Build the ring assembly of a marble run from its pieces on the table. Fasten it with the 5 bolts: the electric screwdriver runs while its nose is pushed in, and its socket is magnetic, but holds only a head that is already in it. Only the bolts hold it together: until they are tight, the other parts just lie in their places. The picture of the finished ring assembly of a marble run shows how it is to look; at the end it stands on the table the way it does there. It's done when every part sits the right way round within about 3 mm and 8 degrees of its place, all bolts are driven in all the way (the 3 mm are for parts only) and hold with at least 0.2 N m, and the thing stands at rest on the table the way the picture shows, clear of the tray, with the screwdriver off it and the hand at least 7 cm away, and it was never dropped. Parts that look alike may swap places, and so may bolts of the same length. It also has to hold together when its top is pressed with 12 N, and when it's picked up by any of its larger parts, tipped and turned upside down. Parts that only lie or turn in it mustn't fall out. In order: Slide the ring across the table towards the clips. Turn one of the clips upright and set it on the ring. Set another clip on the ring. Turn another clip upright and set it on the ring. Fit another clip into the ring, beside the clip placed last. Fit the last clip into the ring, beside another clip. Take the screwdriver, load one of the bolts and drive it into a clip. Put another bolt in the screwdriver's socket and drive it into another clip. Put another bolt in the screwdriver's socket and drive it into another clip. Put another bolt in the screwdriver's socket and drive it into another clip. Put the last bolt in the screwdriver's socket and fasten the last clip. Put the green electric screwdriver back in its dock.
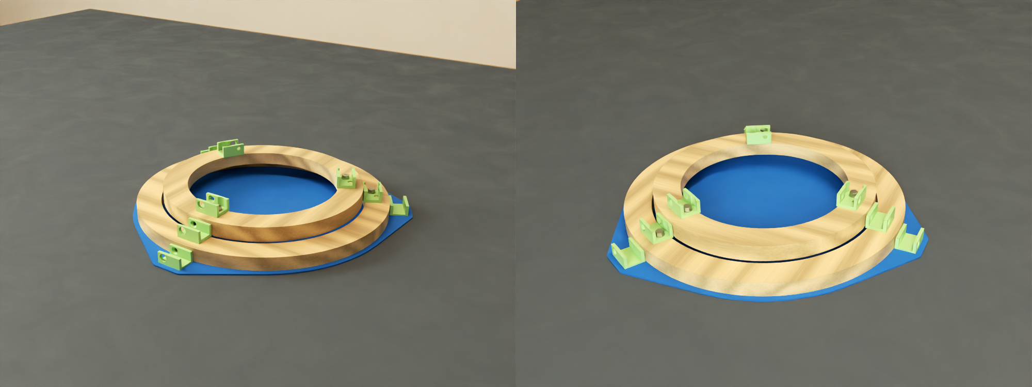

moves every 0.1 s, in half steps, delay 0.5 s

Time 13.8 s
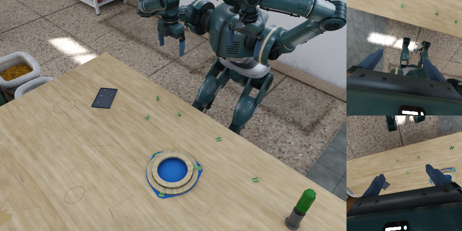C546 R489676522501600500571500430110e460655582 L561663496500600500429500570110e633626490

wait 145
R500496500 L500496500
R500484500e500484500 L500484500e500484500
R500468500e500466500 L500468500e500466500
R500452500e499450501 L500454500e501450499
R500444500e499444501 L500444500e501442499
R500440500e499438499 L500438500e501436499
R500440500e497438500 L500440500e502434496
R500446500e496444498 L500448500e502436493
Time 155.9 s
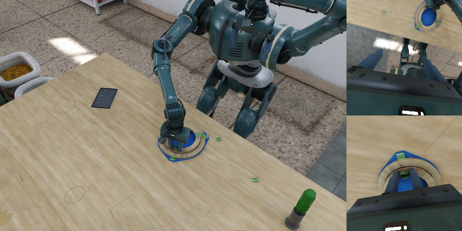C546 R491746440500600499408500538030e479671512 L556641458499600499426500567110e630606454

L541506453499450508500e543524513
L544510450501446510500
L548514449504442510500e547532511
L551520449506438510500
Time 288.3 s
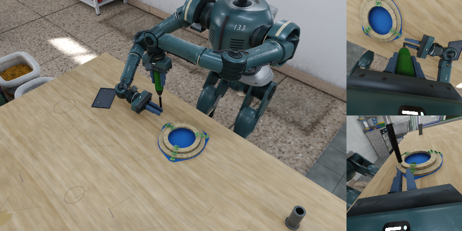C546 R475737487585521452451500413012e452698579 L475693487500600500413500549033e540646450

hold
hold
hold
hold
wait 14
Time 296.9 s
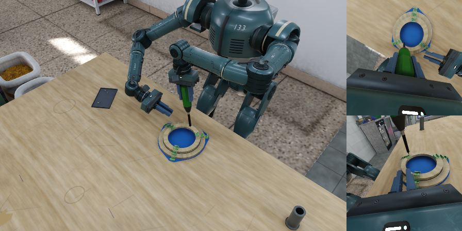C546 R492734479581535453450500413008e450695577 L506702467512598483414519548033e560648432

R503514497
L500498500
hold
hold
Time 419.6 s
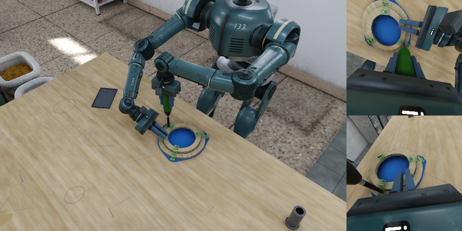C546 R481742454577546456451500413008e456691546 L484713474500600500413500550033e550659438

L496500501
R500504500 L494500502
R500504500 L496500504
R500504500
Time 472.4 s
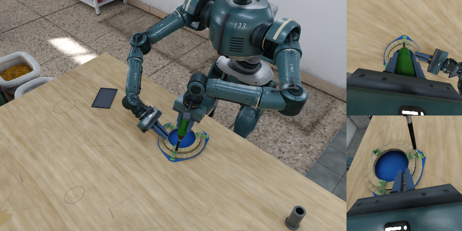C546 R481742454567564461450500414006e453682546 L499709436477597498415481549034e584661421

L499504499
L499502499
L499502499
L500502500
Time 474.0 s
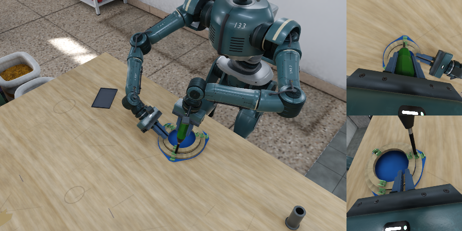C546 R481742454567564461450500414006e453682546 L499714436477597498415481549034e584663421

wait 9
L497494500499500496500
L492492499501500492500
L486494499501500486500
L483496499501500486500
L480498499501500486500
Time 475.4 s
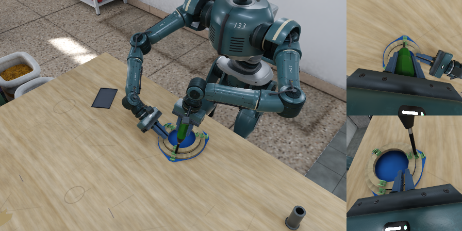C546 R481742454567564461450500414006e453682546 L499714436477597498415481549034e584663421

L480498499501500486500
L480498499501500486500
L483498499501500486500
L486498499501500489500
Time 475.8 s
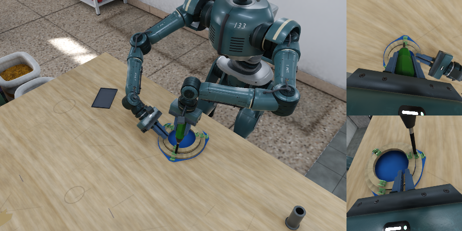C546 R481742454567564461450500414006e453682546 L496713436485599499414488549034e577662423

L489500499501500492500
L493500501
hold
hold
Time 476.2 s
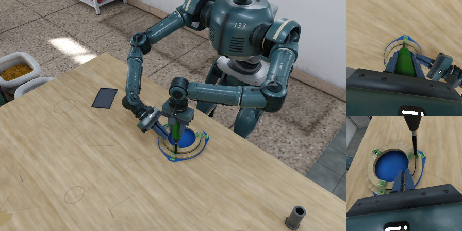C546 R481742454567564461450500414006e453682546 L492713436496600500413497549034e568660427

hold
hold
hold
hold
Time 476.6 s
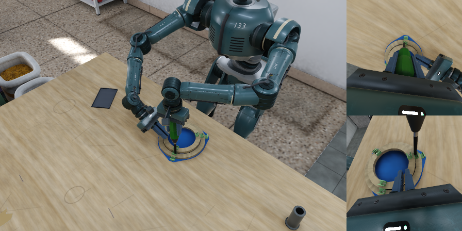C546 R481742454567564461450500414006e453682546 L490713436501600500413501549034e564660428

R500504500 L501500501
R500508500 L501500504
R500508500 L502500506
R500506500
R500506500
R500506500 L500500500
R500506500 L500500497
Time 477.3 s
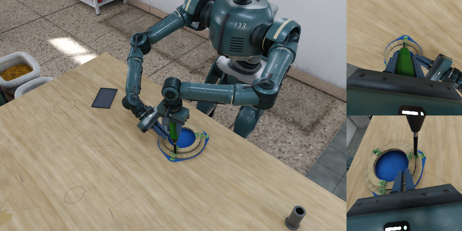C546 R481742454567564461450500414006e453682545 L491713436500600499413500549034e565660428

R499504501 L500502494
R499504501 L500500494
L500500494
R500506500
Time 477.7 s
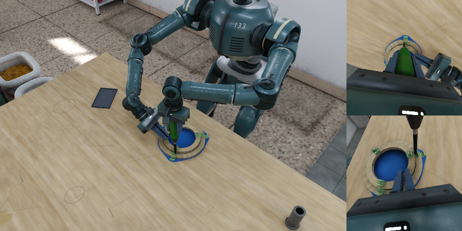C546 R481744454567564461450500414006e454683545 L491713436500600499413500549034e565660428

hold
L499500501
L497502503
L500502503
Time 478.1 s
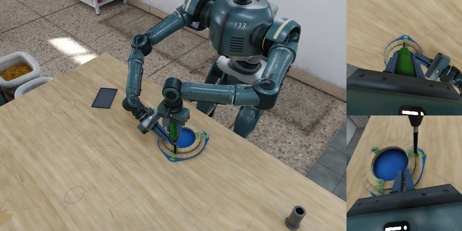C546 R481744454567563461450500414006e454683545 L491713436500600500413500549034e565660428

L501504501
L500506500
L500508500
L500508500
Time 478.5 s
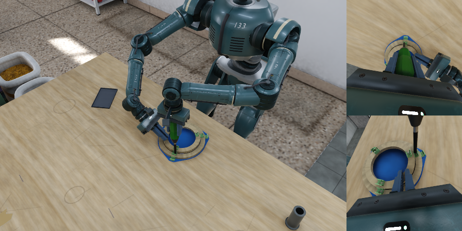C546 R481744454567563461449500414006e454684545 L490713436500600500413500549034e565660428

L500510500
hold
hold
L500508500
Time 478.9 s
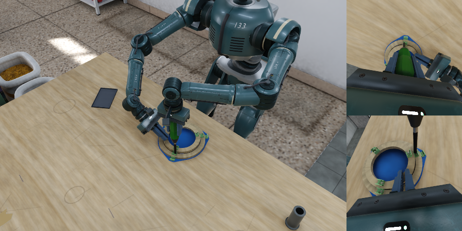C546 R481744454567563461449500414006e454684545 L491713436500600500413500549034e565660428

hold
hold
hold
L500508500
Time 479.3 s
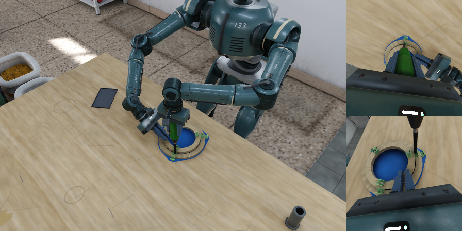C546 R481744454567563461449500414006e454684545 L491713436500600500413500549034e565660428

hold
L500510500
hold
hold
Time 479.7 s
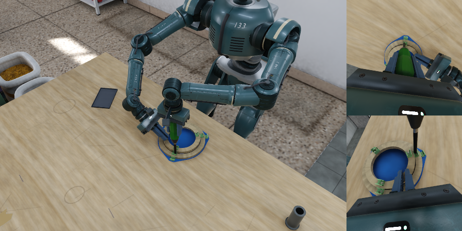C546 R481744454567563461449500414006e454684545 L491713436500600500413500549034e565660428

hold
hold
L500510500
hold
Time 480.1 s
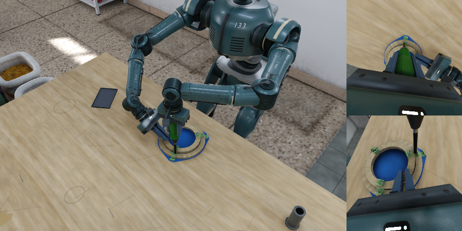C546 R481744454567563461449500414006e454684545 L491714436500600500413500549034e565661428

hold
L500510500
hold
hold
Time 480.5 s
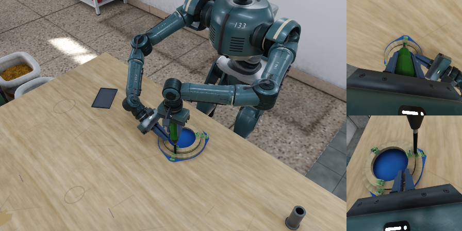C546 R481744454567563461449500414006e454684545 L491714436500600500413500549034e565661428

hold
L500510500
hold
hold
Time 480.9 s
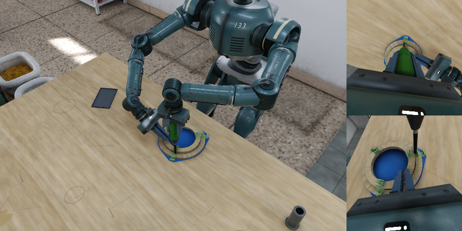C546 R481744454567563461449500414006e454684545 L491714436500600500413500549034e565661428

L500510500
hold
hold
hold
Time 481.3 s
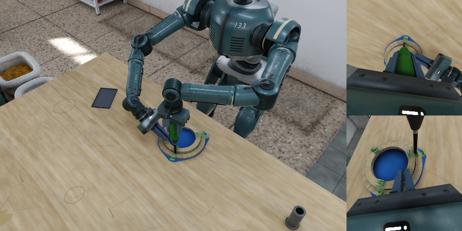C546 R481744454567563461449500414006e454684545 L491714436500600500413500549034e565661428

hold
hold
hold
hold
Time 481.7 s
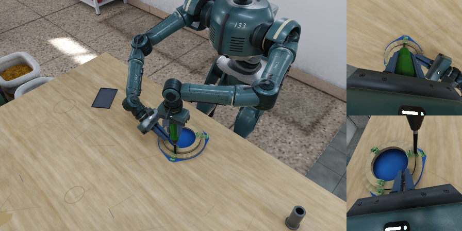C546 R481744454567563461449500414006e454684545 L491714436500600500413500549034e565661428

hold
hold
hold
hold
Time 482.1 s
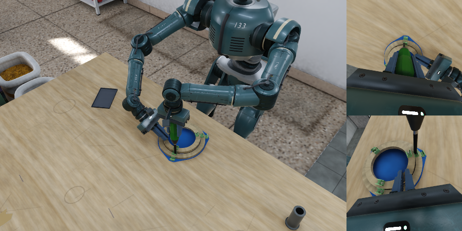C546 R481744454567563461449500414006e454684545 L491714436500600500413500549034e565661428

hold
hold
hold
hold
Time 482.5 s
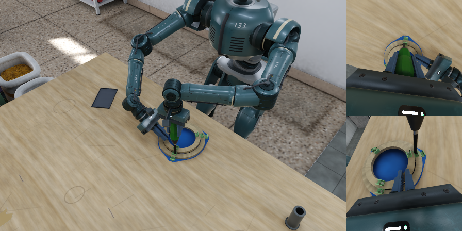C546 R481744454567563461449500414006e454684545 L491714436500600500413500549034e565661428

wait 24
R500508500
R500510500
L500508500
L500506500
L500500500
L500492500
L500484500
L500472500
R500508503 L500456500
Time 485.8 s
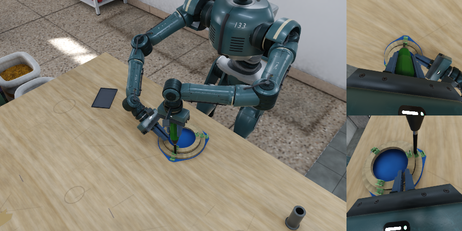C546 R481744454567563460449499414006e454684545 L491714436500600500413500549034e565661428

R498502504 L499448499
R497492508503500503500 L499446499
R495478515502500506505 L499444501
R487468533506500510500 L500456503
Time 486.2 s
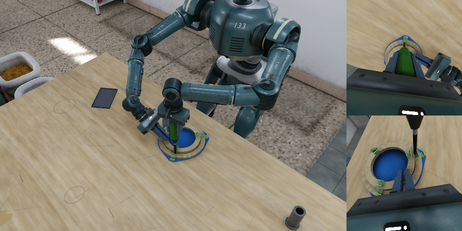C546 R481744453567563460449500414006e454684545 L491713436500600500413500549034e565659428

R475466557512500519509 L499470501
R466468579515500526500 L500486500
R459468595518500532506 L500492500
R455468606519500534500
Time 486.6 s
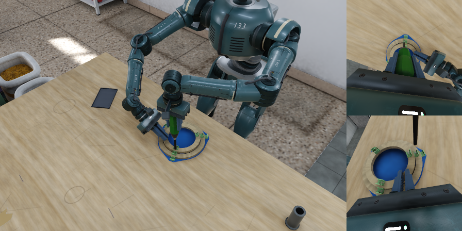C546 R481743454566564461449500414006e452682547 L491702436500600500413500549034e564654428

R455468606521500532506e479422570
R454470608522498534500
R455472609522498534503
R454478611522500534500
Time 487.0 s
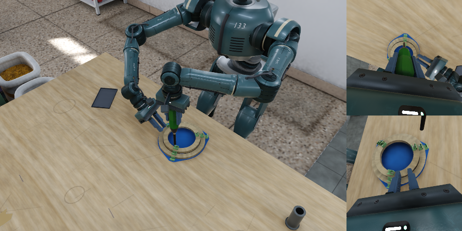C546 R475736467555576467449499414023e445669559 L490697436500600500413500549034e564653429

R454486611522500534500
R454492605522500534500e505466560
R456498598521500532500
R466500579517498525500
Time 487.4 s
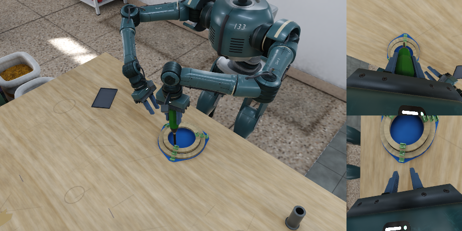C546 R466730490535591479450499414034e442654574 L490697436500600500413500549034e564653429

R476502554512498516500
R486500526506500510500
hold
hold
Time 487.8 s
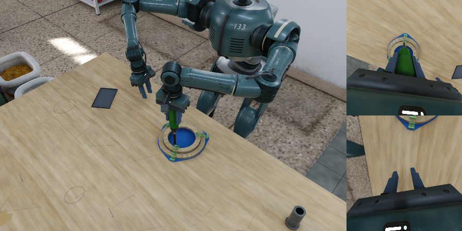C546 R457727512511599492449499414034e443647588 L490697436500600500413500549034e564652429

hold
R501500501
hold
hold
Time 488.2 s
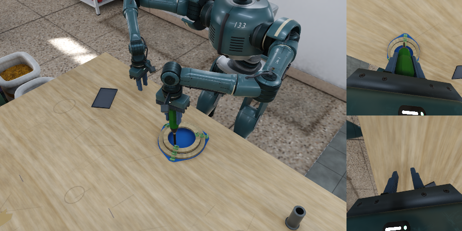C546 R452727521500600499450499414034e444647592 L491697436500600500413500549034e564652429

hold
hold
hold
hold
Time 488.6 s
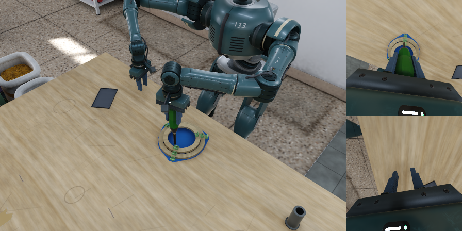C546 R452727521500600499450500414034e444647592 L490697436500600500413500549034e564652429

hold
hold
hold
R500500500
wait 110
L500494500
L500488500
L504478496
L512468492500498500500
L530460479500494500500
L546456465500490500500
L567462449500486500500
L580470440501482499500
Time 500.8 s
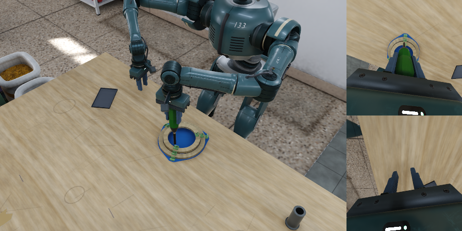C546 R452727521500600499450500414034e444647592 L491695435500600500413500549034e564651429

L588480433501480499500
L591488430500480500500
L591496430500480500500
L589498432499480499500
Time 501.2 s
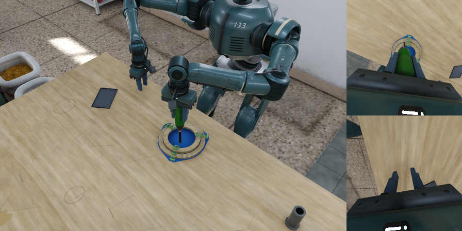C546 R452727521500600499450500414034e444647592 L500687429500600500410500543034e573648425

L591500430499480499500
L591500430500480500500
L591498430500480500500
L591496430500480500500
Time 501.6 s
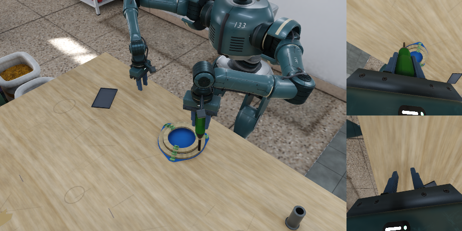C546 R452727521500600499450500414034e444647592 L518685414500600500405500530034e590649421

L592496432500480500500
L590498433500482500500
L592498432499482499500
L591498430499480499500
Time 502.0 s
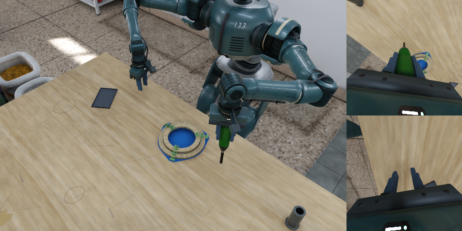C546 R452727521500600499450500414034e444647592 L537685400500600500401500516034e606650420

L588496430500480500500
L588496430500480500500
L588498430500480500500
L591500430499480499500
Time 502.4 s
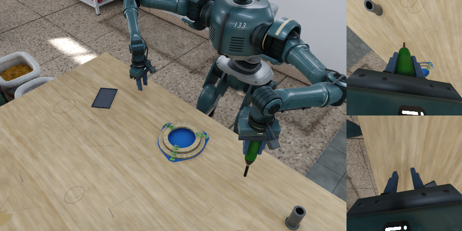C546 R452727521500600499450500414034e444647592 L556685385500600500400500502034e618652422

L585502433499482499500
L576502441499484499500
L557502455500486500500
L534502472499492501500
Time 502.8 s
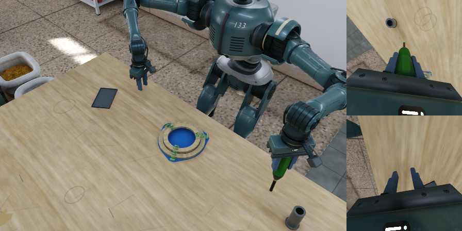C546 R452727521500600499450500414034e444647592 L575685370500600501401500487034e623652423

L515500487497496500500
hold
L500496500
hold
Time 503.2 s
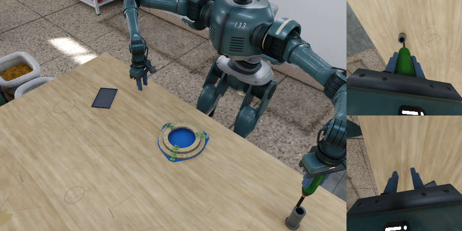C546 R452727521500600499450500414034e444647592 L591686358500600501403500475034e622651423

hold
hold
hold
hold
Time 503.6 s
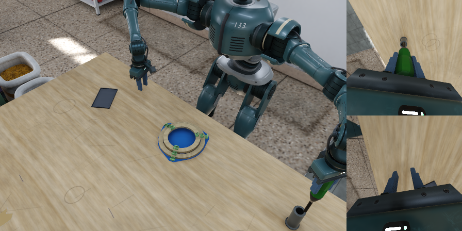C546 R452727521500600499450500414034e444647592 L593686356500600500404500473034e622651423

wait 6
L500500503
L498504507
L496508511
L496512514
L495516515
L496520514
L498526510
L500532506
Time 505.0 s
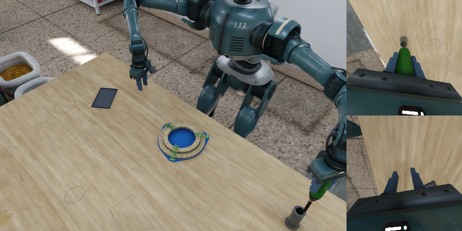C546 R452727521500600499450500414034e444647592 L593688358500600500404500473034e623651423

L500540503
L499546501
L501552501e507508502
L501552501
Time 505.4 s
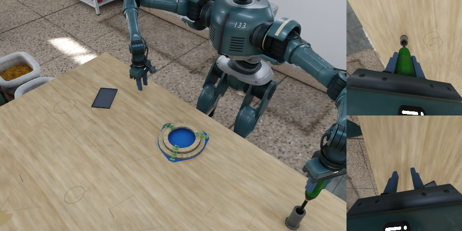C546 R452727521500600499450500414034e444647592 L592692360500600500404500473034e627654424

L501548501
L500542500
L499528499
L499516501
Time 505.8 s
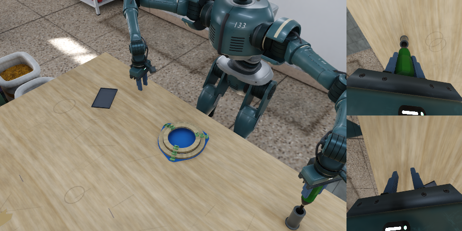C546 R452727521500600499450500414034e444647592 L592703360500600500404500473034e629656425

hold
hold
hold
L500498500
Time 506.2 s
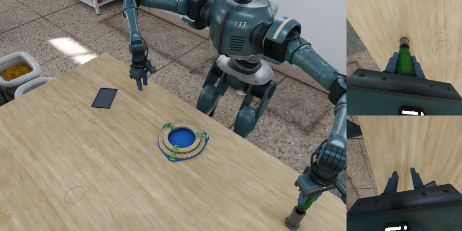C546 R452727521500600499450500414034e443646591 L592712360500600500404500473034e629659425

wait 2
L500500500
L500504500
L500506500
L500506500
L500506500
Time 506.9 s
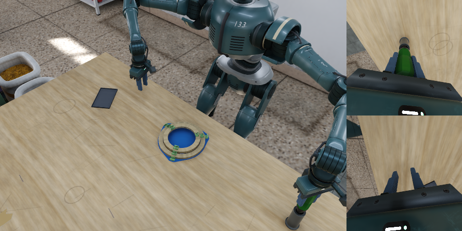C546 R452727521500600499450500414034e443646591 L592713360500600500404500473034e629659425

L500504500
L499502501
L499502501
L500504503
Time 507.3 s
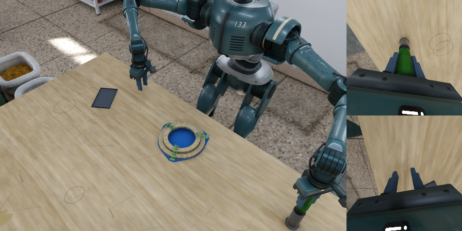C546 R452727521500600499450500414034e443646591 L592714360500600500404500473034e629659425

L500504503
L500498500
hold
hold
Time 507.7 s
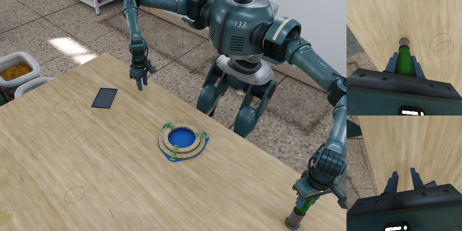C546 R452727521500600499450500414034e443646591 L592716360500600499404500473034e629660425

L500496503
hold
hold
hold
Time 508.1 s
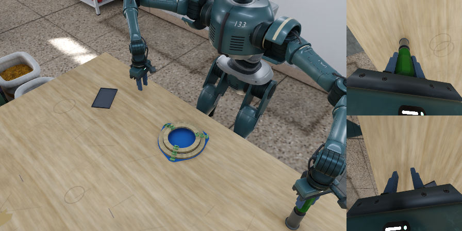C546 R452727521500600499450500414034e443646591 L592716360500600500404500473034e629660425

hold
L500500503503500500524
hold
hold
